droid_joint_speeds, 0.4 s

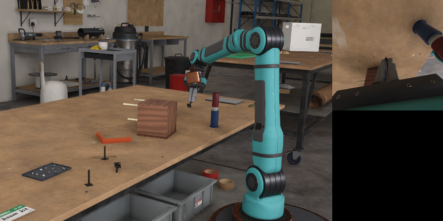R joints 32 2 107 17 85 -137, 564 -236 132, -3 36 -93, -98 -19 -4, 6. Base. Camera -500 1740 555, 51 -83 -21, -85 -53 3

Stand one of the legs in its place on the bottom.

[-0.52, -0.35, 0.06, -0.56, -0.27, 0.54, 1.00, 0.000, 0.000, 0.000]
